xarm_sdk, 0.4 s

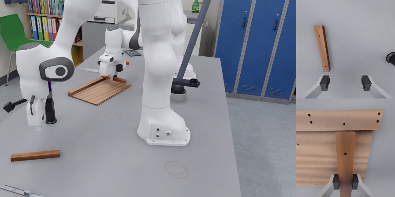R 374 -68 54, 0 0 -100, -34 -94 0, 21. L 455 561 105, 0 0 -100, 40 -92 0, 60. Camera -71 1325 632, 15 -89 -44, -98 -19 5
right.set_servo_cartesian([374.1, -68.0, 53.5, -179.8, 0.2, -19.9])
right.set_gripper_position(227)
left.set_servo_cartesian([454.9, 561.2, 104.9, 179.9, 0.1, 23.5])
left.set_gripper_position(642)

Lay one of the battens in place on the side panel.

right.set_servo_cartesian([373.9, -67.0, 50.2, -179.8, 0.1, -19.5])
right.set_gripper_position(0)
left.set_servo_cartesian([455.0, 561.3, 104.9, 179.9, 0.1, 23.5])
